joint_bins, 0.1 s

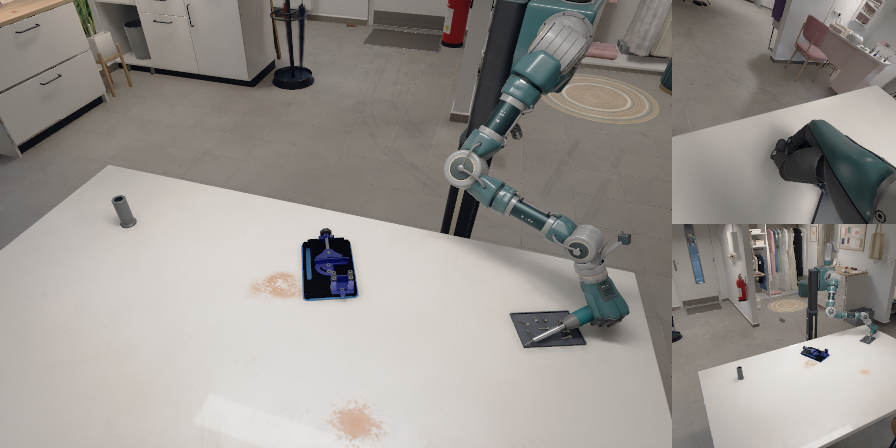R joints -23 31 18 100 28 -48 35, 388 -429 5, 12 21 -97, 79 -61 -3, 0, tips 35 65 102, 20 39 67, 5 36 69, -9 30 67, -21 28 66. Torso joints 773. Base. Camera 184 -1317 886, -40 63 -66, 84 54 0

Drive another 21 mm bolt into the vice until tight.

131 135 125 124 141 116 125 0 128 128 128 128 128 128 128 128 128 128 128 128 128 128 128 128 128 128 128
